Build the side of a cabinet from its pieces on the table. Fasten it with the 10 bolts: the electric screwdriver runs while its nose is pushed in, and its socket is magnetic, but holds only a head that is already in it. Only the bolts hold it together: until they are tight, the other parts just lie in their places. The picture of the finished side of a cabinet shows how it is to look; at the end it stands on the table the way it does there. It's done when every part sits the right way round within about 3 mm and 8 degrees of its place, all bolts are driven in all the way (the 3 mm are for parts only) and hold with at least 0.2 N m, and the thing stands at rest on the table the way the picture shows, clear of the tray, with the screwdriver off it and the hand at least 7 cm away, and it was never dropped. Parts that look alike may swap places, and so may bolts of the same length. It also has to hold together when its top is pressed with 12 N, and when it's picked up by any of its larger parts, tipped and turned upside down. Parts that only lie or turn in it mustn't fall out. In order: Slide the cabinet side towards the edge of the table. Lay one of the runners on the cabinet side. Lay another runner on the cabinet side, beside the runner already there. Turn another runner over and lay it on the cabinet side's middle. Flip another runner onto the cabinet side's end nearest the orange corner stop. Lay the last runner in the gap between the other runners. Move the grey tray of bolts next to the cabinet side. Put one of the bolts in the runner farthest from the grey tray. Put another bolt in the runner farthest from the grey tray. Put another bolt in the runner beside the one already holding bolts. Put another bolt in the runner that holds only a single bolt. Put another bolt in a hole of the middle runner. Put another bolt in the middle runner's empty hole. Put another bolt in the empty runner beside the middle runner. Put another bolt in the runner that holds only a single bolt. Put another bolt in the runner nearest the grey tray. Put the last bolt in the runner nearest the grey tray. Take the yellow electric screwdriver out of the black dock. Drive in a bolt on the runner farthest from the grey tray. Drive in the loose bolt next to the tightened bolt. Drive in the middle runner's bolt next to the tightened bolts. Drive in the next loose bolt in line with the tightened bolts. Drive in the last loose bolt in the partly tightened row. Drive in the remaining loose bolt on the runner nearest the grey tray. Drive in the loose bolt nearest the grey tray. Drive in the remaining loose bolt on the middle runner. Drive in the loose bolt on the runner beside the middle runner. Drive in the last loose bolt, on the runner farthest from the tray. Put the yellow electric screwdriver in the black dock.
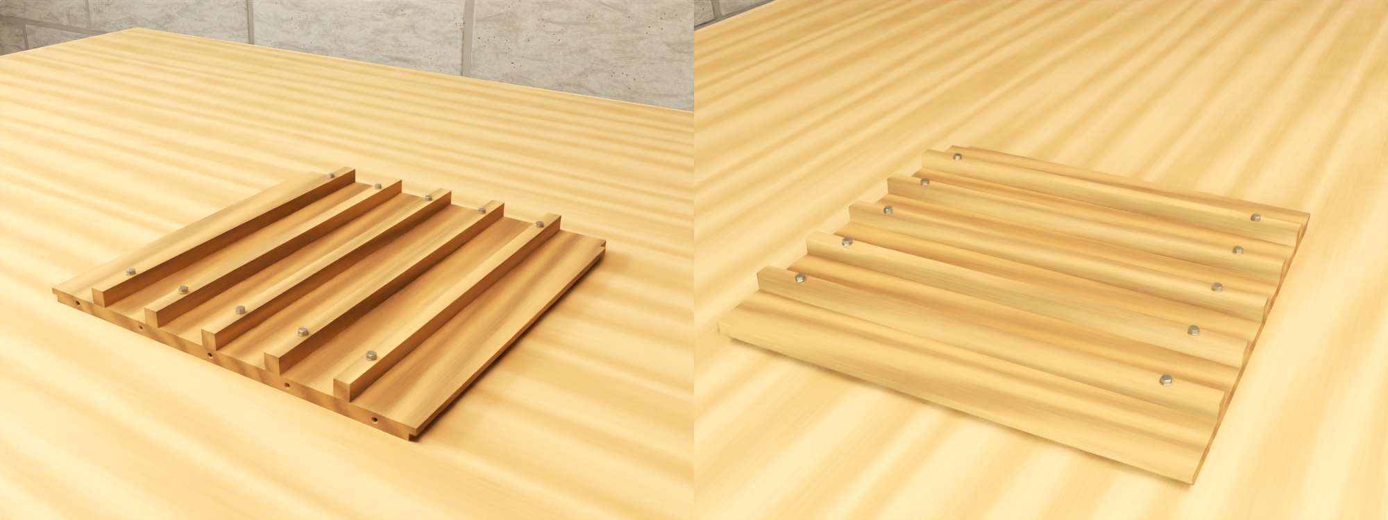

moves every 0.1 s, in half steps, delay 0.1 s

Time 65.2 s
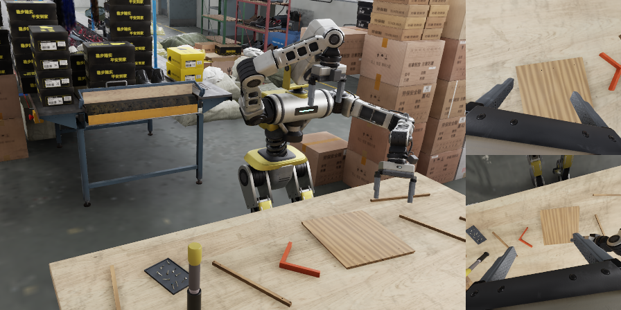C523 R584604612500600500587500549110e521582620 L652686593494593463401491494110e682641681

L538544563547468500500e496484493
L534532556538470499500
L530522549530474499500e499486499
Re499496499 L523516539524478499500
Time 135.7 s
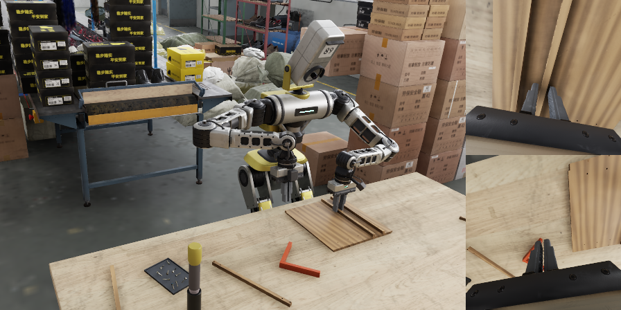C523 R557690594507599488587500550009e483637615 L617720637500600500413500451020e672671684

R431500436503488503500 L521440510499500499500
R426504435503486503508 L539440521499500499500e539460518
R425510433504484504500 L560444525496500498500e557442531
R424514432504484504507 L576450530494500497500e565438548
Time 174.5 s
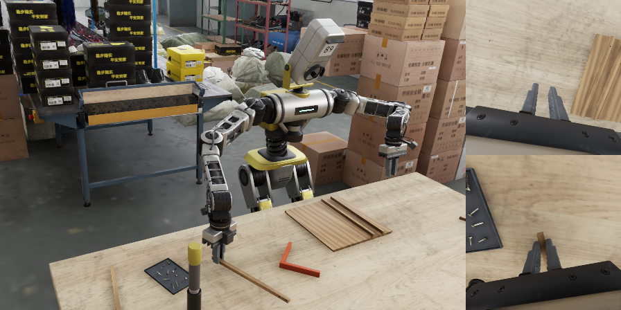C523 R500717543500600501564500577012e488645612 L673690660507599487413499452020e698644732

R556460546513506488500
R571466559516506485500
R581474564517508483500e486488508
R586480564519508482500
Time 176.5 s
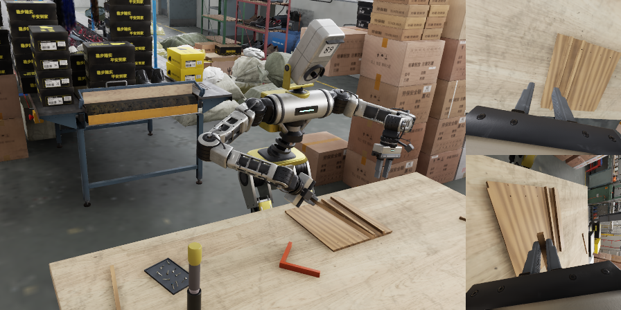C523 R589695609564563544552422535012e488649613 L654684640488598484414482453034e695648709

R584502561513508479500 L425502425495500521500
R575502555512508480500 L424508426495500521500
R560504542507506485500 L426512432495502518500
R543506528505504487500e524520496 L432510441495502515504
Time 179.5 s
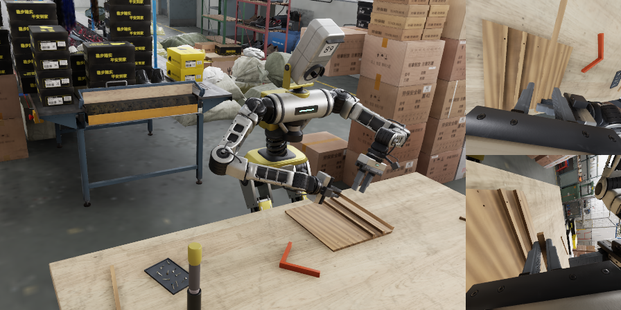C523 R613696627579542545537409521012e499660611 L626686613463591480421458456035e681655684

L494514497500500500494
L489524494
L483534491500500500494
L483536491
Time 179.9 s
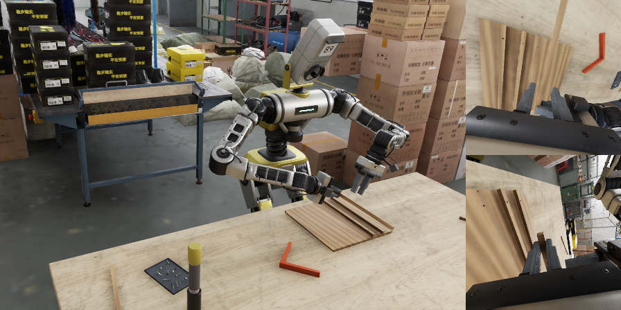C523 R613696627579542545537409521012e499660611 L624689612463591480421458456027e679657683

L486534494
L490524496
L493514498
L497506500
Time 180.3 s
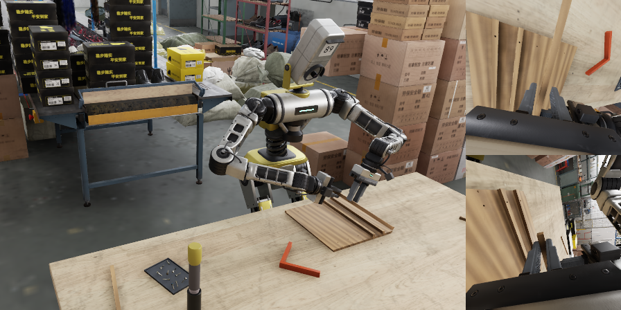C523 R613696627579542545537409521012e499660611 L621695611463591480421458456027e677659683

L500502500500500500473
L500500500
hold
hold
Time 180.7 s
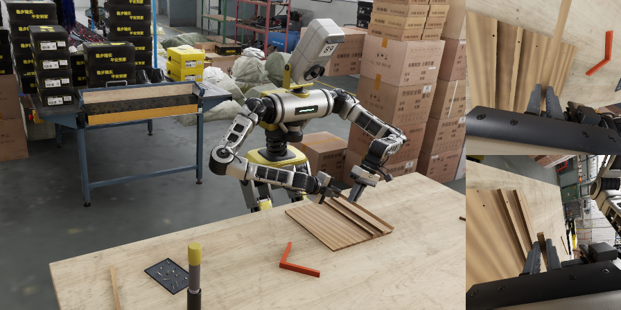C523 R613696627579542545537409521012e499660611 L621696611463591480421458456010e677660683

R500500500500500500516
hold
hold
hold
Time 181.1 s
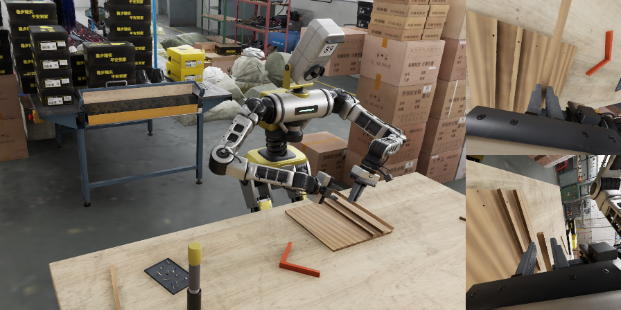C523 R613696627579542545537409521028e499660611 L621696611463591480421458456009e677660683

hold
R492496494
R480490488500500500514
R464478477 L497502503
R447464468500500500517 L494506508502500496500
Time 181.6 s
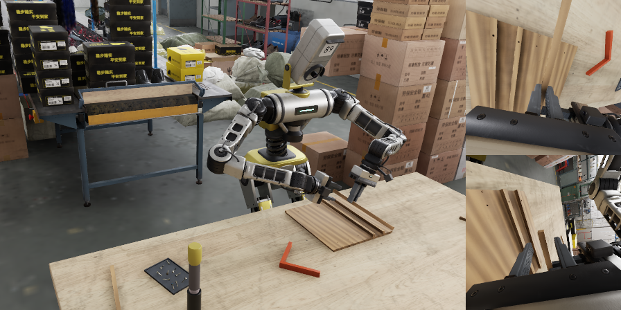C523 R610695625579542545537409521042e497659612 L621696611463591480421458456009e677660683

R432458460497500503500 L480514528507500485500
R423458457494502508500 L464524552515500475500e486488477
R416468453491504514500 L453534564519500468500
R412482451485508519500 L452542568522500462500
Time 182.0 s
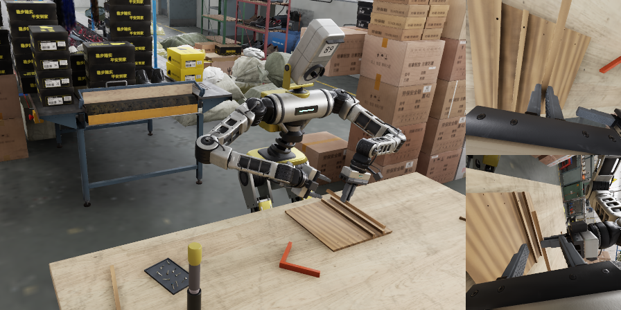C523 R594686616578547542541412523059e485652616 L615701619476596487416472453009e676659680

R409498446483508522500 L459550561521500466500
R406508443483508522504 L471556547516500473500
R415514446484506521500 L485556528510500485500
R427514456487506518497 L496550510
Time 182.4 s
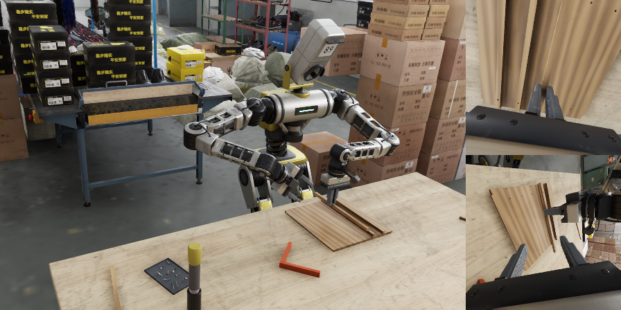C523 R574686604571564530556423531063e474642623 L607712631499600500413499451009e667660673

R454510472493504513500 L500538503
R478506491497502506500 L503526500
R493502498 L501514499
hold
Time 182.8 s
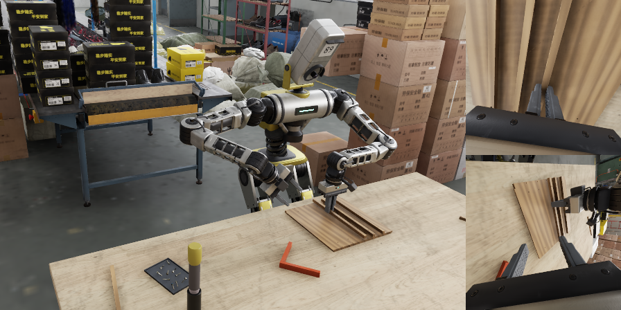C523 R565688599567570525562429533060e470639627 L607719631500600501413500451009e665664674

hold
hold
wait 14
L497504500
L497506500500502500500
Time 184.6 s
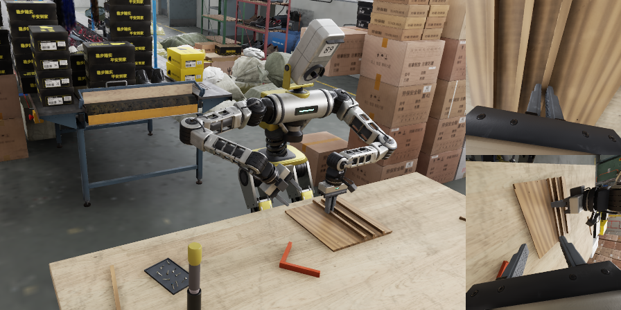C523 R565688599567570525562429533060e470639627 L607720631499600501413500451009e665664674

L497508500
L500508500
L500508500
L500506500
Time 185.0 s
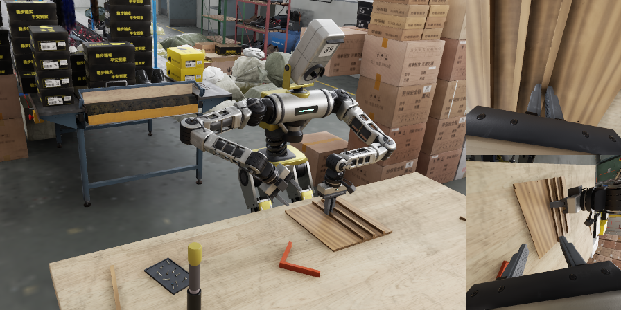C523 R565687599567570525562429533060e470639627 L607721631500600500412500452009e665665674

L501508499
L501508499501498501500
L503506500501500501500
hold
L501506501
L500506503
hold
L499506501
hold
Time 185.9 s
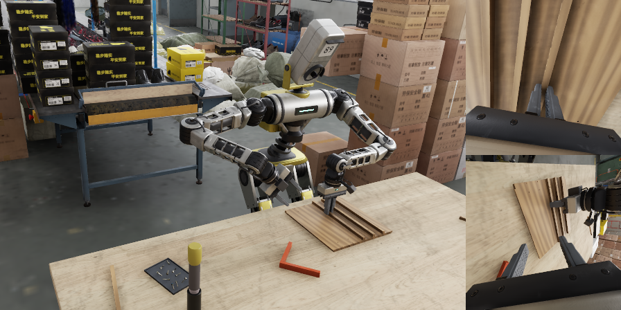C523 R565688599567570525562429533060e470639627 L607721631499600500413500452009e665665674

L499506499500498500500
L500506500500500500500
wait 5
Le475564529
hold
hold
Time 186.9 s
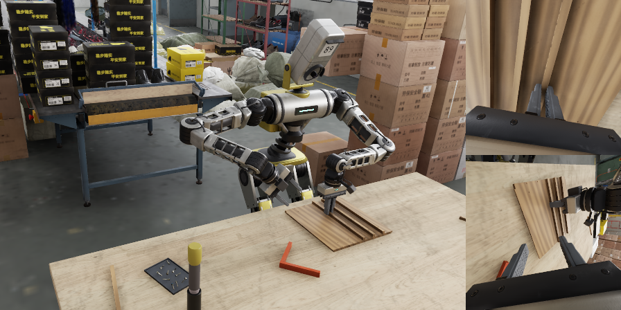C523 R565687599567570525562429533060e470639627 L607721631500600500413500451009e661673677

hold
hold
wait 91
L500506500500500500514
L500506500500500500511
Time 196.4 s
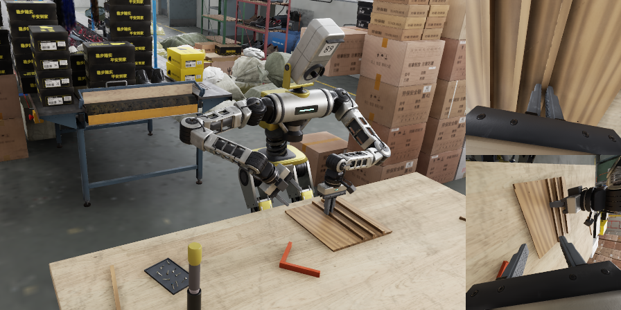C523 R565687599567570525562429533060e470639627 L607721631500600500413500452009e661673677

hold
L500502500
hold
L500494500
L500486500
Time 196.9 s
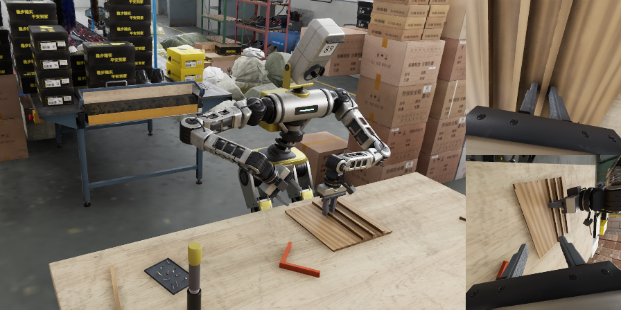C523 R565687599567570525562429533060e470639627 L607722631500600500413500452023e661673677

L501468499
L504450499503502500500
L520444500503510497500e520460486
L541450502504520496503e536444488
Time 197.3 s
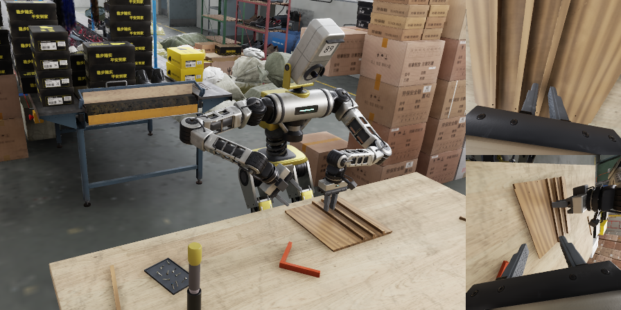C523 R565687599567570525562429533060e470639627 L607715631500600501412500452020e662671676

L566460503509534492500e548432495
L586472503512546489500e549434505
L598480503512550486500
L602486502513552485504e539454521
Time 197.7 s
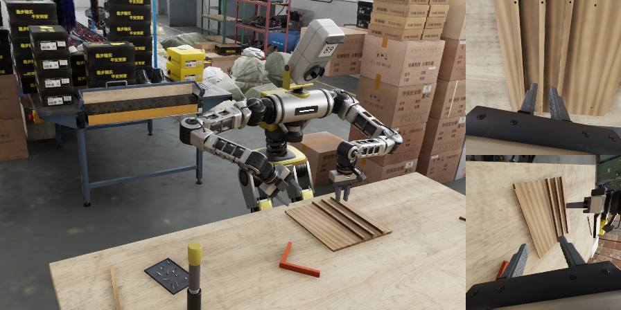C523 R565688599567570525562429533060e470639627 L621706631506600505403508475023e672657675

L603486504513554485500
L603484506513554485500
L606486506513554485500e538464530
L608486499512554486503
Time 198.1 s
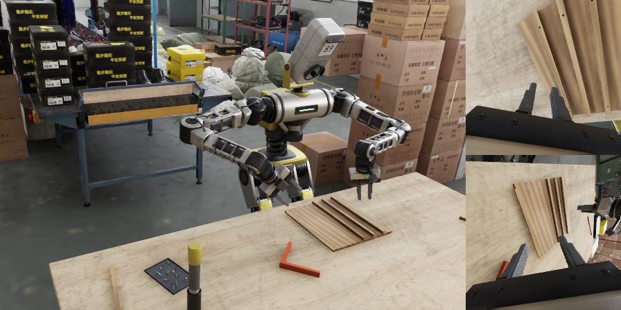C523 R565688599567570525562429533060e470638627 L643703632520597509403519516027e680649681

L610490497512554486500
L612496498513554485500
L610498499513554485500
L605494502513554485504
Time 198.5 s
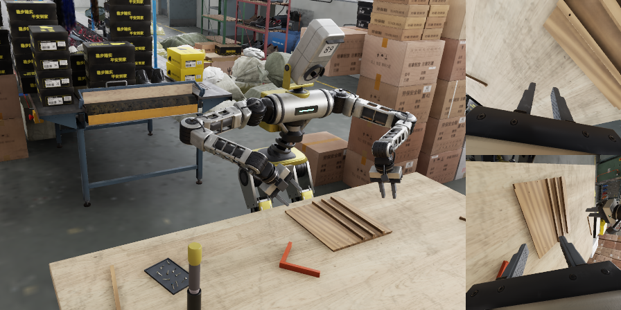C523 R565687599567570525562429533060e470639627 L668701632534594507420525555030e688642689

L605494499512554486500e523476542
L608500494512556486500
L611500491512556486500
L609500495513554485500
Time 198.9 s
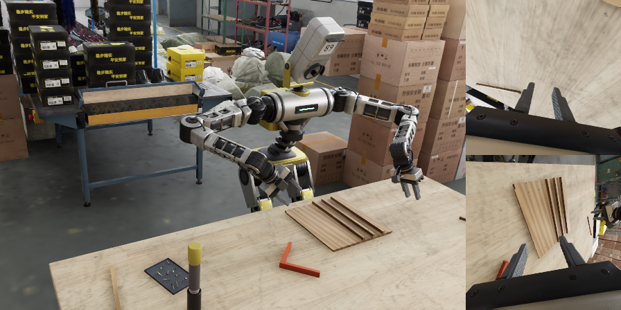C523 R565687599567570525562429533060e470638627 L691700632545589499452525584034e693638698

L608500497513554485500
L606502498512554486504
L605506497512554486500
L603510495510556485500
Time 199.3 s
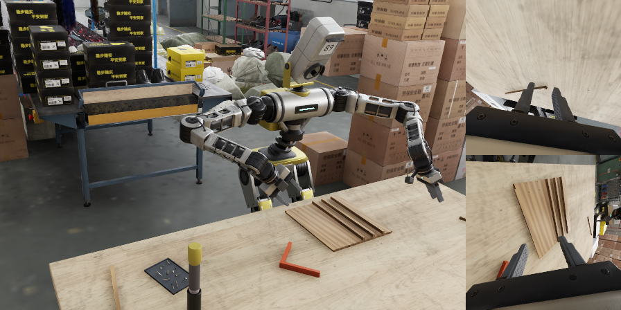C523 R565688599567570525562429533060e470638627 L715700631551585488492519598036e696636707

L602512496512556486497
L600510498512554486500
L593514499512550486500
L583524500510546487500
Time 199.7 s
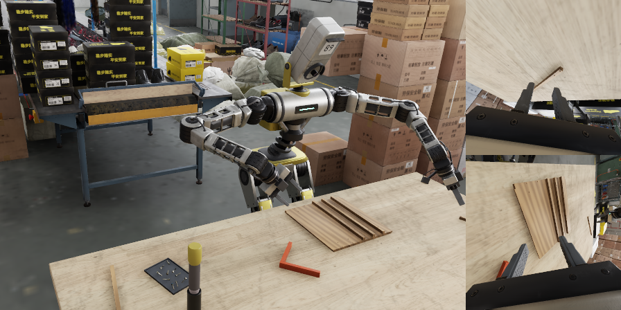C523 R565687599567570525562429533060e470638627 L738702630552581473534509594035e698637713

L562532498506534492500
L535540496503522494500
L514536495
L504526499500504500500
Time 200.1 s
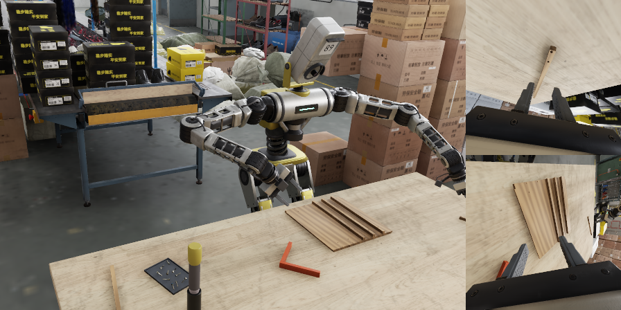C523 R565687599567570525562429533060e470638627 L752709630549579464558501581035e697641712

L499514499
L499506499500500500500
hold
L500500500
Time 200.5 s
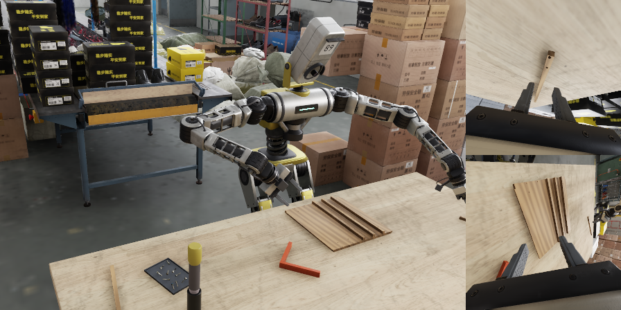C523 R565688599567570525562429533060e470638627 L753713630549579464559500580035e696643710

hold
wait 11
L500502500500500500496
L500512500
L499524499500500500494
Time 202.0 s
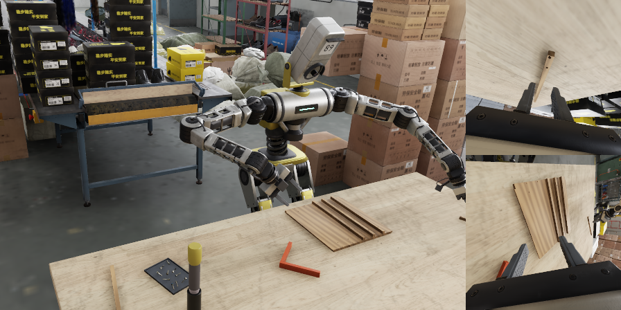C523 R565688599567570525562429533060e470638627 L753713630549579464559500581031e696643710

L499536499
L497544500
L497536500
L500522500
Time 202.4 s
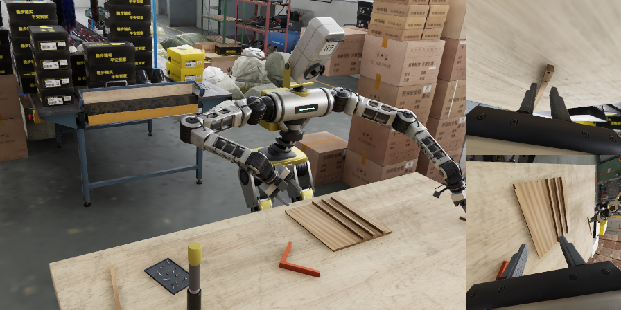C523 R565688599567570525562429533060e470638627 L752721630549579464559500581025e695646708

L500510500
L500502500500500500503
hold
L500500500500500500471
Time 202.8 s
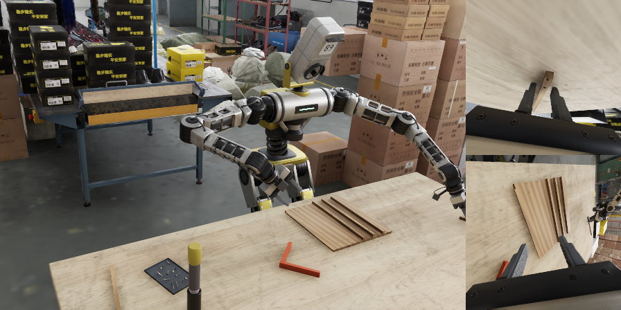C523 R565688599567570525562429533060e470638627 L752723630549579464559500581028e694648707

hold
hold
hold
hold
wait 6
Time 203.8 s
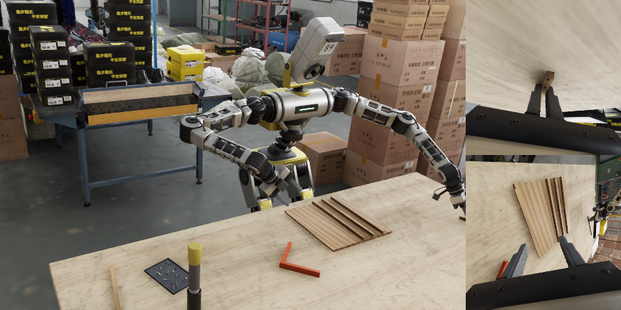C523 R565688599567570525562429533060e470638627 L752723630549579464559500581010e694648707

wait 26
L500492500
L500480500
L497462500
L490450498499500501500
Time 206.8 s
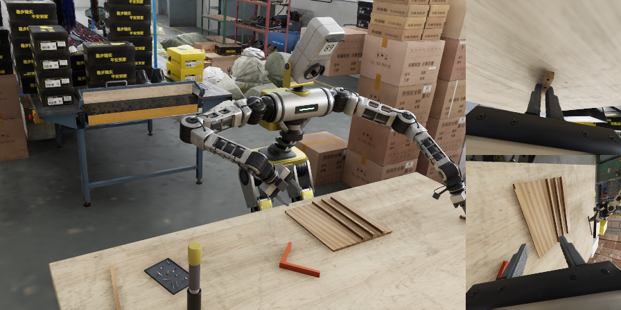C523 R565688599567570525562429533060e470638627 L752721630549579464559500581010e695647708

L477446497493502504500
L456450495489504508500
L434458492483506514500
L414462488478508518500
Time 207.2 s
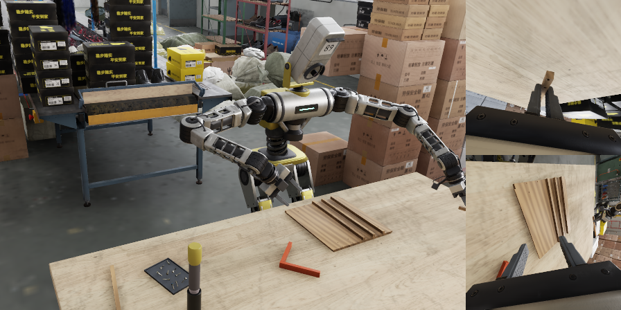C523 R565688599567570525562429533060e470638627 L747710629546579459560506580010e697641715

L401466487477508519500e507484548
L397468485476508521500
L393470486477510522500
L391470488477510522500
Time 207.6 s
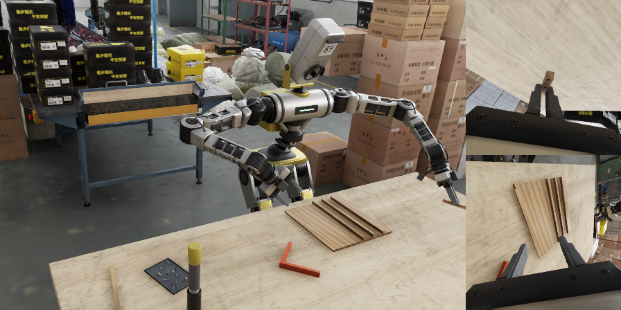C523 R565688599567570525562429533060e470639627 L726702626533576444562528573010e699639726

L390474486475510524500
L387480483475510524500
L390482484477508522500
L393484484478508524500
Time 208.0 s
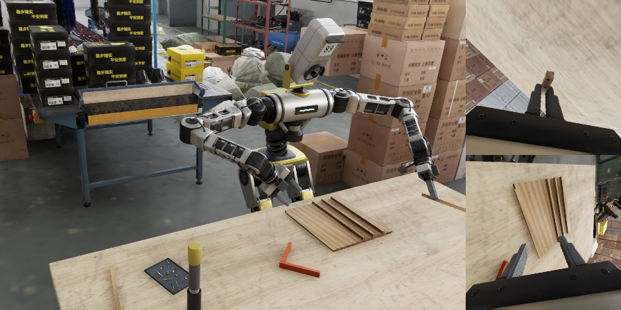C523 R565687599567570525562429533060e470639627 L702696624516569429560550562010e699639732

L393484484477510525500
L390482484477510525500
L389480485478510524500
L390478486480510525500
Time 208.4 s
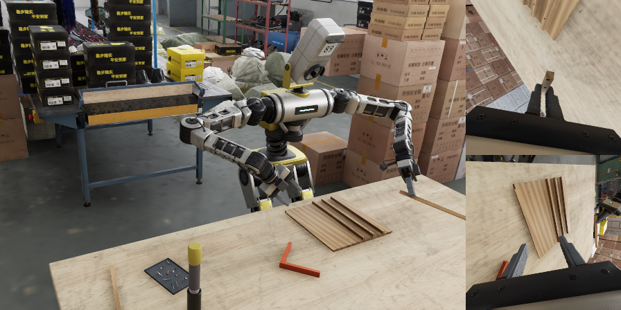C523 R565688599567570525562429533060e470639627 L678692620499557418553570548010e698644733

L394480488480510525500
L396484489480508525500
L397490491480508525500
R503498500501500499496 L397494491481508526500
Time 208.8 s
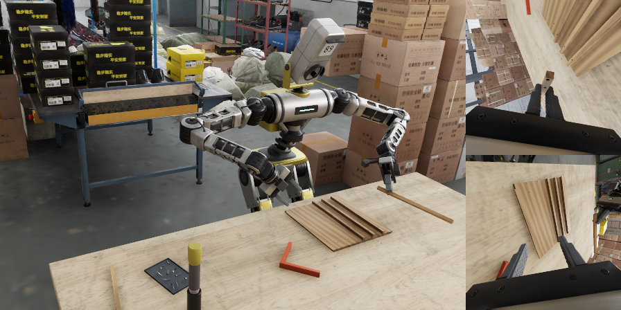C523 R565688599567570525562429533060e470639627 L655688617484542411541585533010e696654730

R516496499504498490500 L396494489481510526500
R533492496512496480490 L394492485481510526500
R555490491519496468500 L394490482483508525500
R572488489525494460492 L396490484483508525500
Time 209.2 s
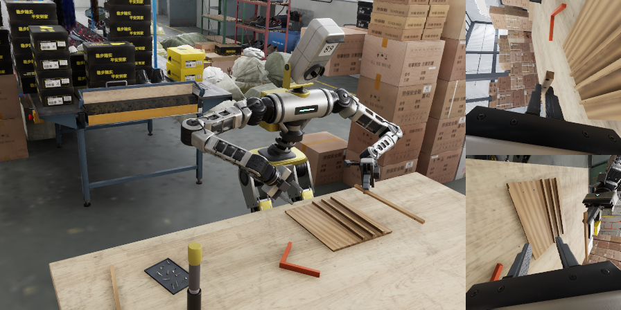C523 R569686599571564529556423530046e472640625 L631686615471524407524595517010e688671725

R579490490528492454500 L400494485484508527500
R581492492528492451500 L408498485485508525500
R574494490526494452500e571582482 L427498487488506520500
R565496487525494457500e575588494 L446498490493504513500
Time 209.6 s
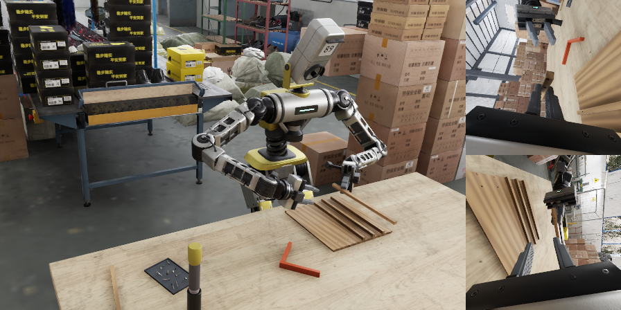C523 R586684597585529544525404515038e484653617 L609685611462506408506600505010e672689720

R548500493518496469500 L470500495496502507500
R530504496510498482503e541544502 L490502498
R513500499506500492500
R504502502503500497495
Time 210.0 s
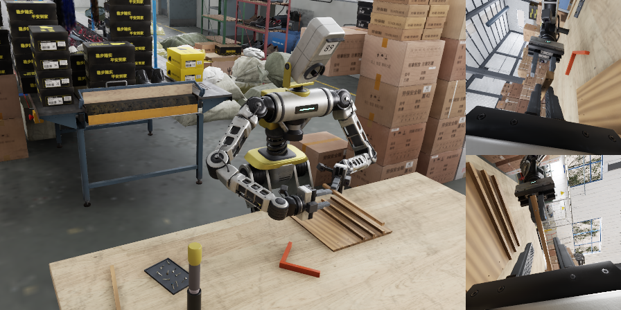C523 R596684595587501549501400501041e497668617 L602685610461500408499600501010e664694719

hold
hold
L500498500
hold
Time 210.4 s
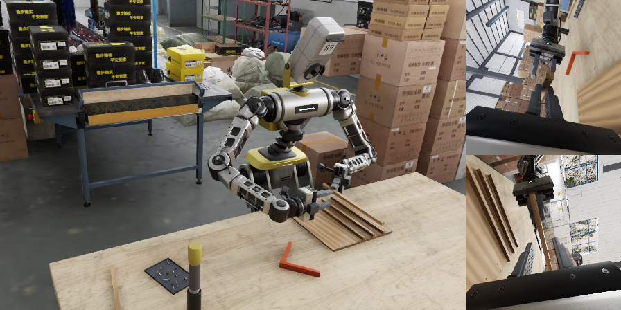C523 R597684595587500549499400500036e498669617 L602685610461500408499600501010e664694719

hold
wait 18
R504500502500500500503
R511502503
R524502508500500500493e516516502
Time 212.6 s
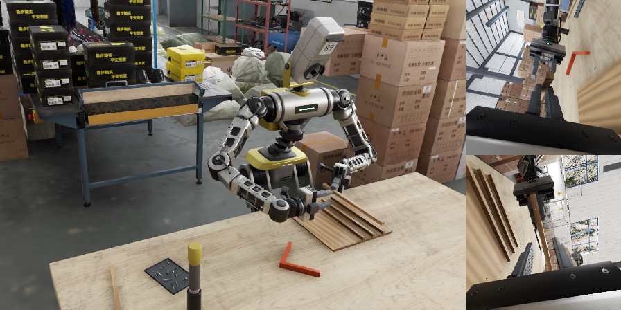C523 R597684595587500549500400500038e498669617 L602684610461500408499600501010e664694719

R535500513e523524506
R536500518501500501494e524526508
R535500516e524524508
R528502512500500500500
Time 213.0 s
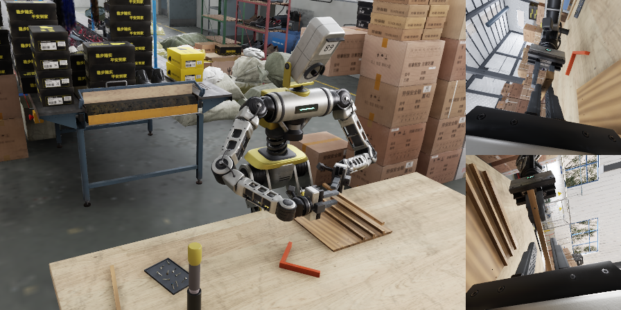C523 R604684598587500549500400500027e502673618 L602684610461500408499600501010e664694719

R518500507e514516506
R508500503
hold
R500500500500500500472
